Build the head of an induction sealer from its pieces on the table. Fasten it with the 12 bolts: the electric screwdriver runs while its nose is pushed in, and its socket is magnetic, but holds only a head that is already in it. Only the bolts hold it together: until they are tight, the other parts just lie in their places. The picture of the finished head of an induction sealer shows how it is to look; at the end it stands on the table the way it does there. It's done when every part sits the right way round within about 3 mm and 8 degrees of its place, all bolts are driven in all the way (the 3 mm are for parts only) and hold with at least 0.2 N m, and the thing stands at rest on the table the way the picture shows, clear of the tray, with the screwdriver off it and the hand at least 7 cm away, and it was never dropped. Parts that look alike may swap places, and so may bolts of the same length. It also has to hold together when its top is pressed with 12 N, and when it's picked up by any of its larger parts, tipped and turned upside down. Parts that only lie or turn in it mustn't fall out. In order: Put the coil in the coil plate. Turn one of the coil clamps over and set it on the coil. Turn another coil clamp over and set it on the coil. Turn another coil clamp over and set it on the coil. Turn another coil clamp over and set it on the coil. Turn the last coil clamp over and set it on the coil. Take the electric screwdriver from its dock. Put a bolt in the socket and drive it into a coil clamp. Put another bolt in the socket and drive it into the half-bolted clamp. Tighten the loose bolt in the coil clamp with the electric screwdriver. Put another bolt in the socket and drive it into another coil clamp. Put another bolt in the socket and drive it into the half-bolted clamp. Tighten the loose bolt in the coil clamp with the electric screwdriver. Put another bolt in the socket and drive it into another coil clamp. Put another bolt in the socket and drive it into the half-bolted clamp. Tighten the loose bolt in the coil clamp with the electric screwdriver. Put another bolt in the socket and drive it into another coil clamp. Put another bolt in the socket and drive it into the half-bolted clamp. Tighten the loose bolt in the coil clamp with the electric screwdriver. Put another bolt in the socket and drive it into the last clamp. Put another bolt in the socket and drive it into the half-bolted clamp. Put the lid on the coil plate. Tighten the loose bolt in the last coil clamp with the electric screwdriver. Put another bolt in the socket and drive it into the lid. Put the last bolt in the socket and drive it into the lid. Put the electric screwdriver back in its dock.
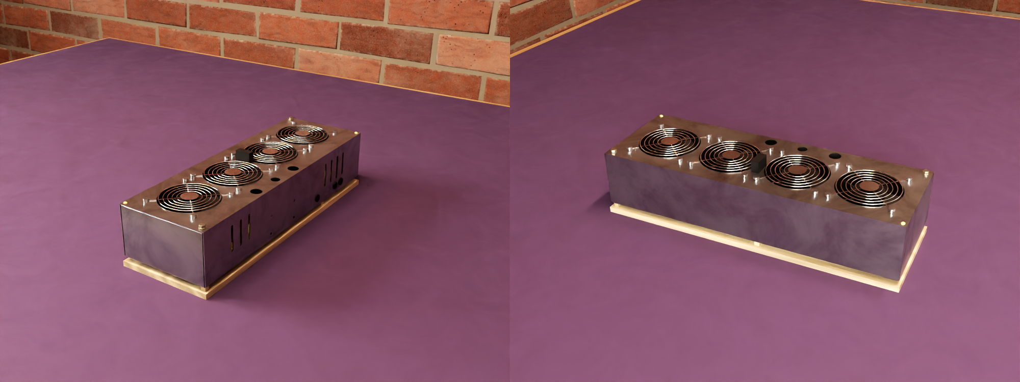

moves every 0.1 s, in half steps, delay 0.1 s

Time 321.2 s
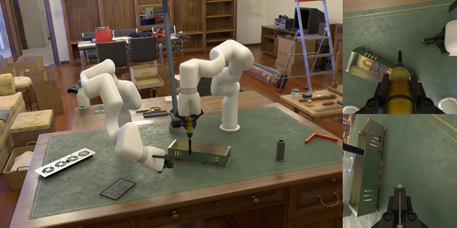C521 R491700596574554540492566425001e409598642 L513654603500600500401500488033e579591687

R542500509451460445500
R534498508458470455500
R526498506466478464500
R524496505472484470500
